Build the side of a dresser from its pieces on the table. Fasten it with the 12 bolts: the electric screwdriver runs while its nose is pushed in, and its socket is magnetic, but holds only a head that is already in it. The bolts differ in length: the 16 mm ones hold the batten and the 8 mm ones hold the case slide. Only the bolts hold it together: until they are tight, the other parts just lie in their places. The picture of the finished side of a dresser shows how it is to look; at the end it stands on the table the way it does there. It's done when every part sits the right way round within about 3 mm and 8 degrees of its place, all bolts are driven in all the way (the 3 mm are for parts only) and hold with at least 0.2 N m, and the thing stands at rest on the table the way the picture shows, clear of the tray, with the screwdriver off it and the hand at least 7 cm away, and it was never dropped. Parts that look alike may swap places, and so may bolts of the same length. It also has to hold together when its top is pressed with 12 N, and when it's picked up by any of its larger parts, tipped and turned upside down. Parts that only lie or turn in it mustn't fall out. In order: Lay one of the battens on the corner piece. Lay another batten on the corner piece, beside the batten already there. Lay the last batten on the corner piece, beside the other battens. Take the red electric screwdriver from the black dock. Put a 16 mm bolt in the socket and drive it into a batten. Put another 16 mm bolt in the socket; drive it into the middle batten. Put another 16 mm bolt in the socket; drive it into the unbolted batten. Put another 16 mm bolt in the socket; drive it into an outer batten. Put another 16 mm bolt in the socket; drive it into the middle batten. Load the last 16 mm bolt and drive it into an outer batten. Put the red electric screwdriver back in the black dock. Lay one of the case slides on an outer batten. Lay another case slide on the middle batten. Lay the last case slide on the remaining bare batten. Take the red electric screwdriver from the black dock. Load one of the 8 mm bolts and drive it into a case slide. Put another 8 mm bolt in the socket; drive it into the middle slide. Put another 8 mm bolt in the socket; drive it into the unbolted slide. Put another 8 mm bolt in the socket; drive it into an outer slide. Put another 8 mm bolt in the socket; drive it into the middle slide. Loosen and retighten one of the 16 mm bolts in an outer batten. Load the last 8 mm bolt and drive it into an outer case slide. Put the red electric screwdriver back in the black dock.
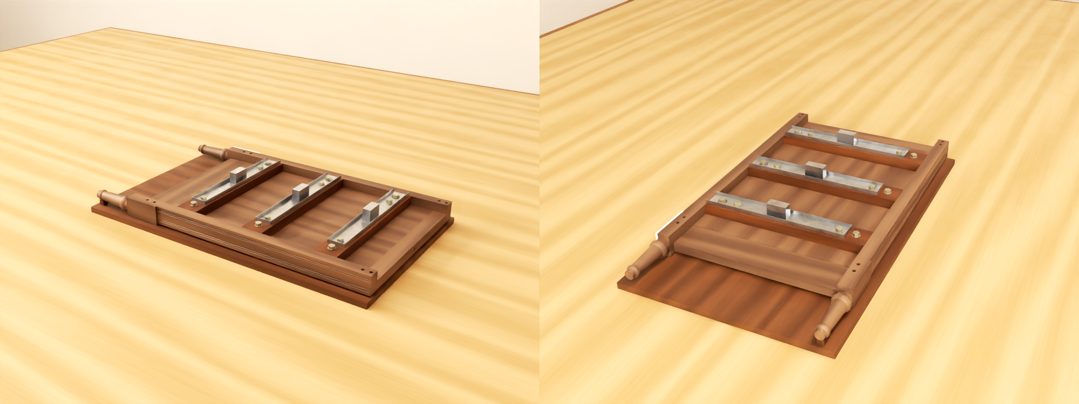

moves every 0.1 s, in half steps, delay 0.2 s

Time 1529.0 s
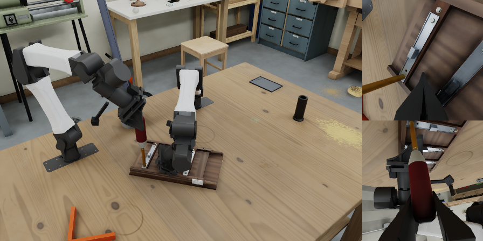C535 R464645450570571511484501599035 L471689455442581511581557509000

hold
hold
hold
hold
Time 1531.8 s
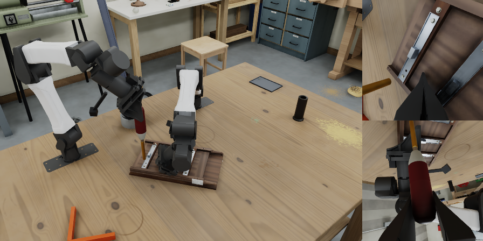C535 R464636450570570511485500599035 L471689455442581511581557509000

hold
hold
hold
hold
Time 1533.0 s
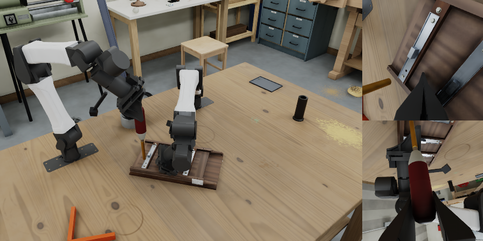C535 R464636450570570511485500599035 L471689455442581511581557509000

hold
hold
hold
hold
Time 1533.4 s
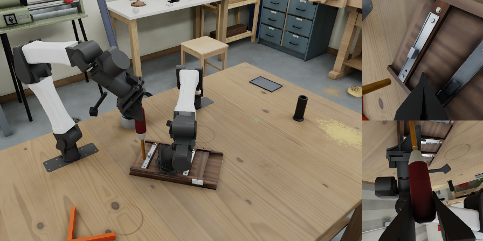C535 R464636450570570511485500599035 L471689455442581511581557509000

hold
hold
hold
hold
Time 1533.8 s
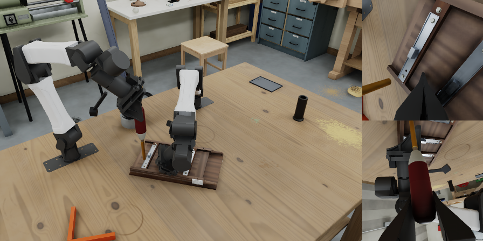C535 R464636450570570511485500599035 L471689455442581511581557509000

hold
hold
hold
hold
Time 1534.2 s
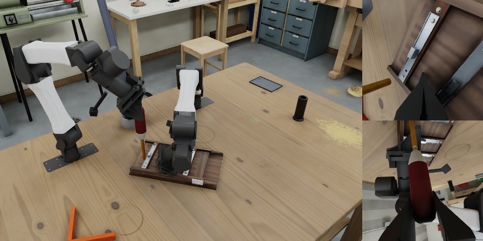C535 R464636450570570511485500599035 L471689455442581511581557509000

hold
hold
hold
hold
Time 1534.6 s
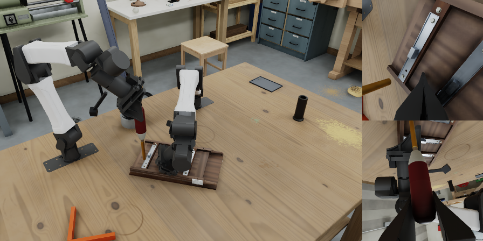C535 R464636450570570511485500599035 L471689455442581511581557509000

hold
hold
hold
hold
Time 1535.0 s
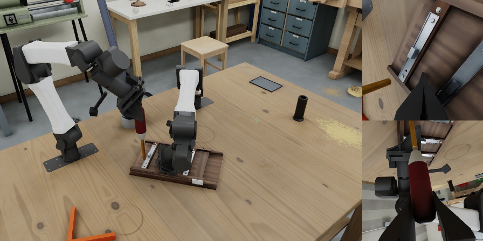C535 R464636450570570511485500599035 L471689455442581511581557509000

hold
hold
hold
hold
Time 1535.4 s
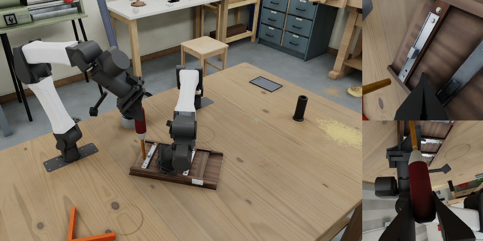C535 R464636450570570511485500599035 L471689455442581511581557509000

hold
hold
hold
hold
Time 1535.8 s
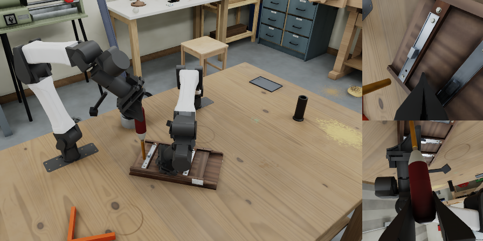C535 R464636450570570511485500599035 L471689455442581511581557509000

hold
hold
hold
hold
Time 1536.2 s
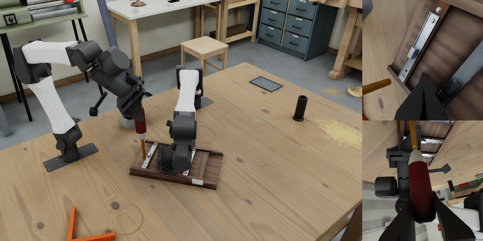C535 R464636450570570511485500599035 L471689455442581511581557509000

hold
hold
hold
hold
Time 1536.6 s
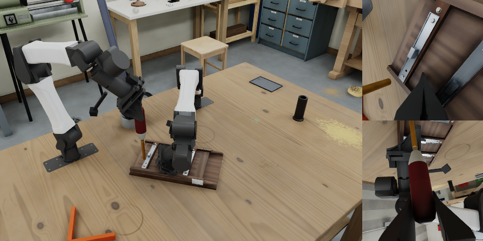C535 R464636450570570511485500599035 L471689455442581511581557509000

hold
hold
hold
hold
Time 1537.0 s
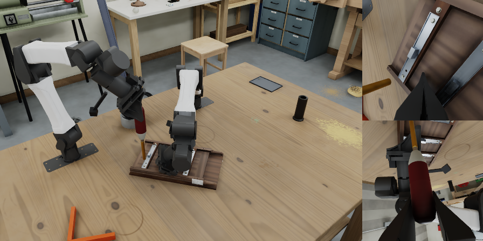C535 R464636450570570511485500599035 L471689455442581511581557509000

hold
hold
hold
hold
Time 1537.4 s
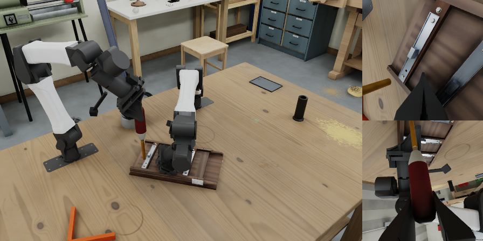C535 R464636450570570511485500599035 L471689455442581511581557509000

hold
hold
hold
hold
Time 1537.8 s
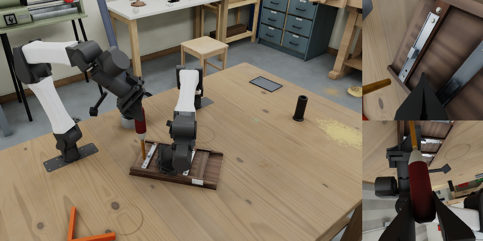C535 R464636450570570511485500599035 L471689455442581511581557509000

hold
hold
hold
hold
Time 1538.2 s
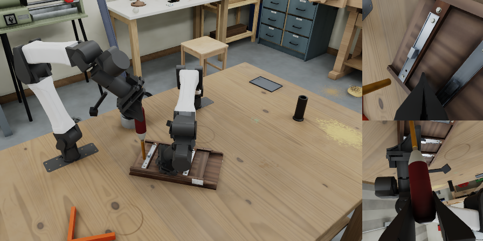C535 R464636450570570511485500599035 L471689455442581511581557509000

hold
hold
hold
hold
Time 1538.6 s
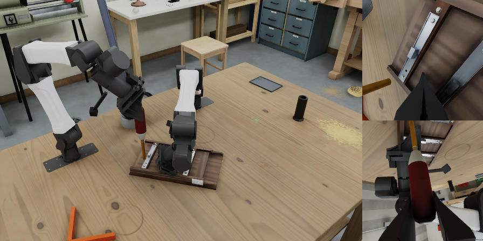C535 R464636450570570511485500599035 L471689455442581511581557509000

hold
hold
hold
hold
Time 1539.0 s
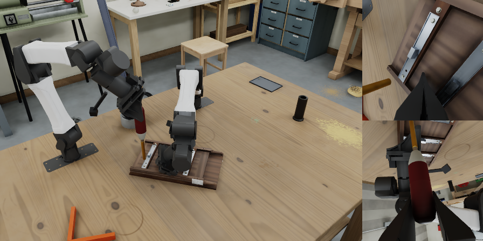C535 R464636450570570511485500599035 L471689455442581511581557509000

hold
hold
hold
hold
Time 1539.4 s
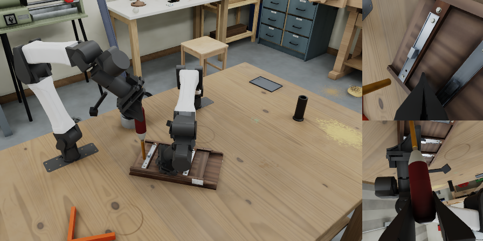C535 R464636450570570511485500599035 L471689455442581511581557509000

hold
hold
hold
hold
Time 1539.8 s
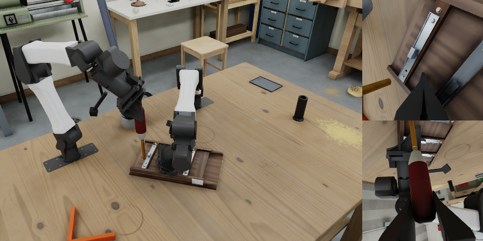C535 R464636450570570511485500599035 L471689455442581511581557509000

hold
hold
hold
hold
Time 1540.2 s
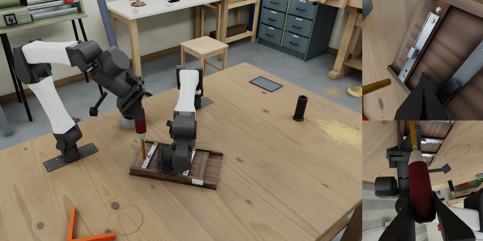C535 R464636450570570511485500599035 L471689455442581511581557509000

hold
hold
hold
hold
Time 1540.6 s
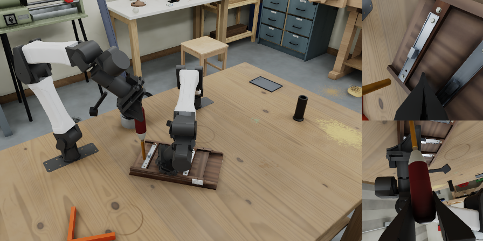C535 R464636450570570511485500599035 L471689455442581511581557509000

hold
hold
hold
hold
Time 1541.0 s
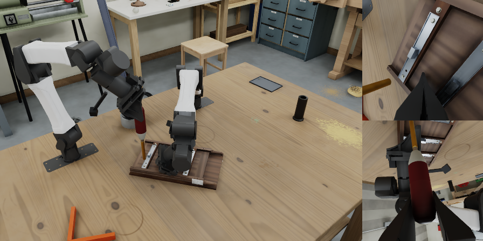C535 R464636450570570511485500599035 L471689455442581511581557509000

hold
hold
hold
hold
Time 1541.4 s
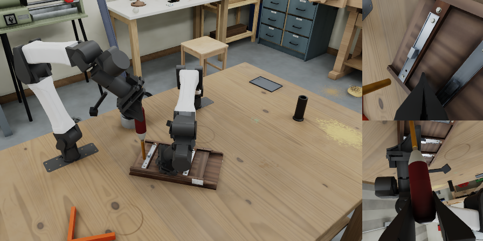C535 R464636450570570511485500599035 L471689455442581511581557509000

hold
hold
hold
hold
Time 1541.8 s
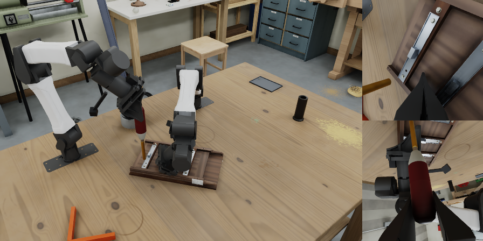C535 R464636450570570511485500599035 L471689455442581511581557509000

hold
hold
hold
hold
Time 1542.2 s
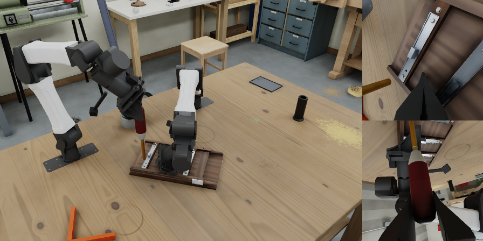C535 R464636450570570511485500599035 L471689455442581511581557509000

hold
hold
hold
hold
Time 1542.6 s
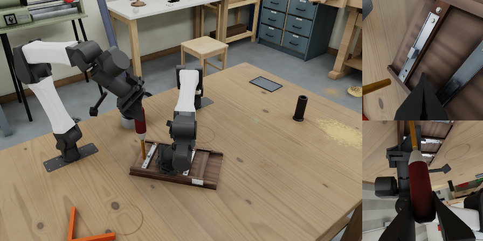C535 R464636450570570511485500599035 L471689455442581511581557509000

hold
hold
hold
hold
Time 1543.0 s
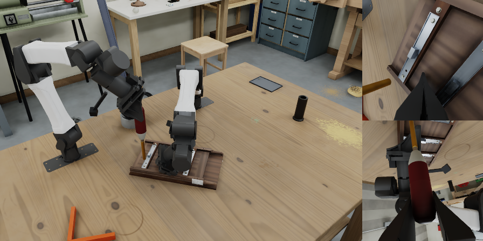C535 R464636450570570511485500599035 L471689455442581511581557509000

hold
hold
hold
hold
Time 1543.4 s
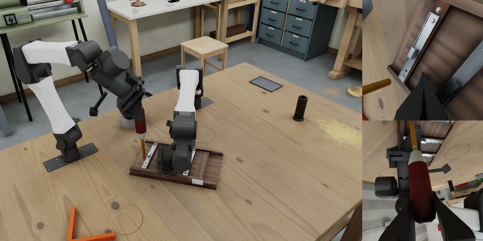C535 R464636450570570511485500599035 L471689455442581511581557509000

hold
hold
hold
hold
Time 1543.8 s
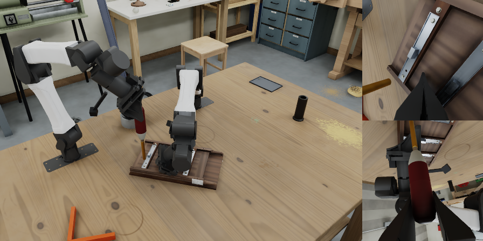C535 R464636450570570511485500599035 L471689455442581511581557509000

hold
hold
hold
hold
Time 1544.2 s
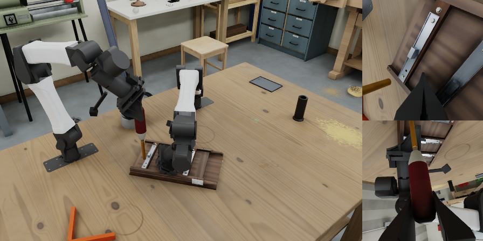C535 R464636450570570511485500599035 L471689455442581511581557509000

hold
hold
hold
hold
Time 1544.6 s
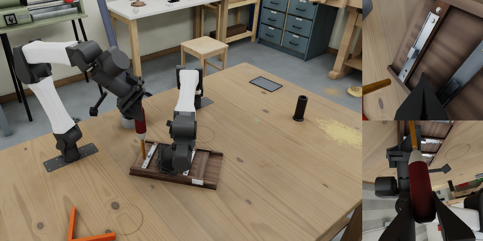C535 R464636450570570511485500599035 L471689455442581511581557509000

hold
hold
hold
hold
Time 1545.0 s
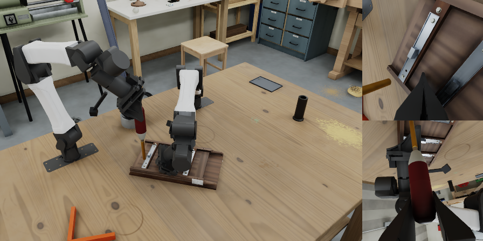C535 R464636450570570511485500599035 L471689455442581511581557509000

hold
hold
hold
hold
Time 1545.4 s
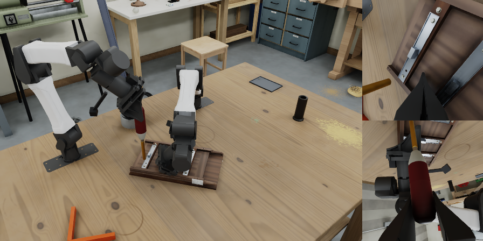C535 R464636450570570511485500599035 L471689455442581511581557509000

hold
hold
hold
hold
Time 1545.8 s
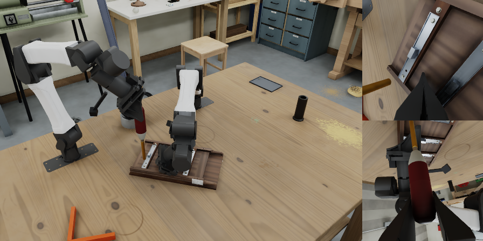C535 R464636450570570511485500599035 L471689455442581511581557509000

hold
hold
hold
hold
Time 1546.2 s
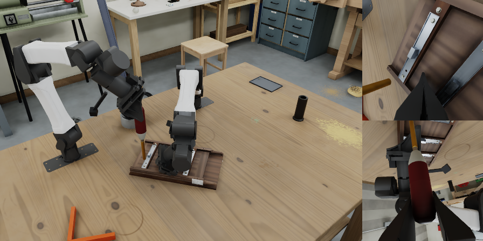C535 R464636450570570511485500599035 L471689455442581511581557509000

hold
hold
hold
hold
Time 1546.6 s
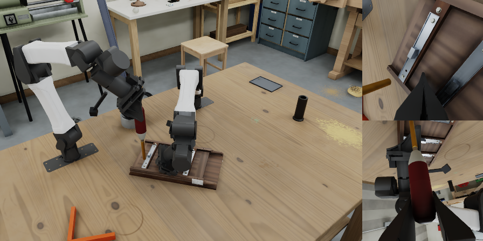C535 R464636450570570511485500599035 L471689455442581511581557509000

hold
hold
hold
hold
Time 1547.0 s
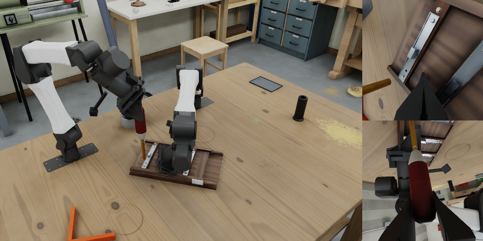C535 R464636450570570511485500599035 L471689455442581511581557509000

hold
hold
hold
hold
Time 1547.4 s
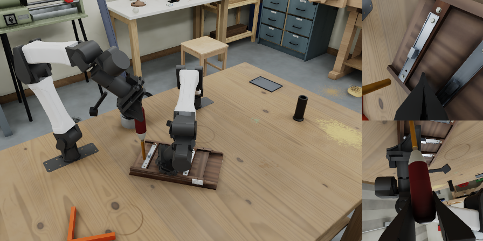C535 R464636450570570511485500599035 L471689455442581511581557509000

hold
hold
hold
hold
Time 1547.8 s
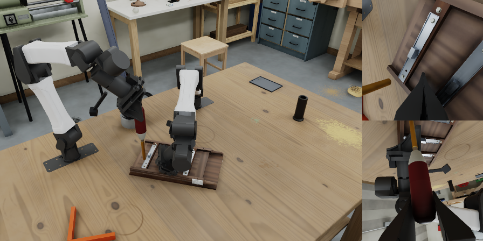C535 R464636450570570511485500599035 L471689455442581511581557509000

hold
hold
hold
hold
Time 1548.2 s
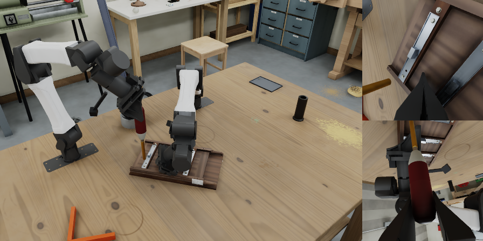C535 R464636450570570511485500599035 L471689455442581511581557509000

hold
hold
hold
hold
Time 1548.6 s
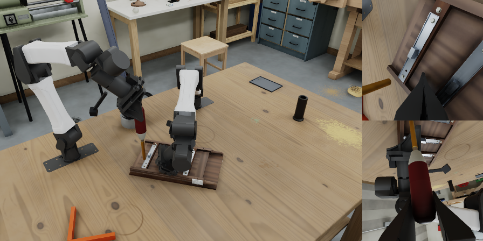C535 R464636450570570511485500599035 L471689455442581511581557509000

hold
hold
hold
hold
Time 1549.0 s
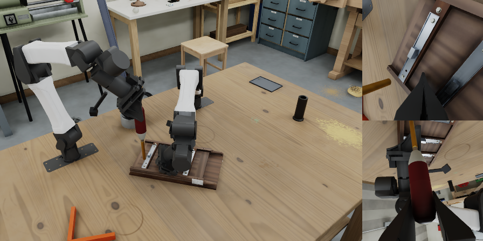C535 R464636450570570511485500599035 L471689455442581511581557509000

hold
hold
hold
hold
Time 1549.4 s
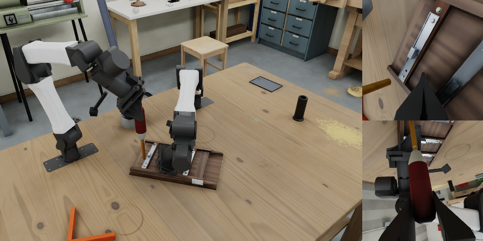C535 R464636450570570511485500599035 L471689455442581511581557509000

hold
hold
hold
hold
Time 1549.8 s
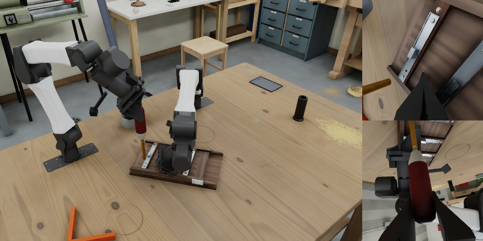C535 R464636450570570511485500599035 L471689455442581511581557509000

hold
hold
hold
hold
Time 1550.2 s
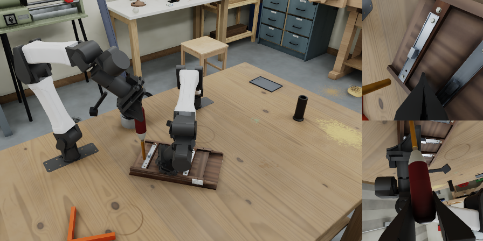C535 R464636450570570511485500599035 L471689455442581511581557509000

hold
hold
hold
hold
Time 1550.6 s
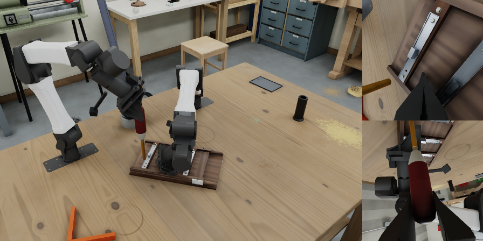C535 R464636450570570511485500599035 L471689455442581511581557509000

hold
hold
hold
hold
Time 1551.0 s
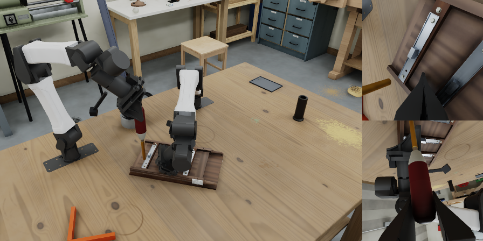C535 R464636450570570511485500599035 L471689455442581511581557509000

hold
hold
hold
hold
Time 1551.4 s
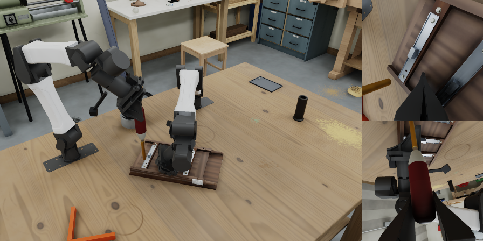C535 R464636450570570511485500599035 L471689455442581511581557509000

hold
hold
hold
hold
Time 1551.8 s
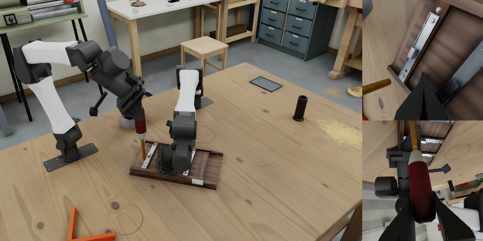C535 R464636450570570511485500599035 L471689455442581511581557509000

hold
hold
hold
hold
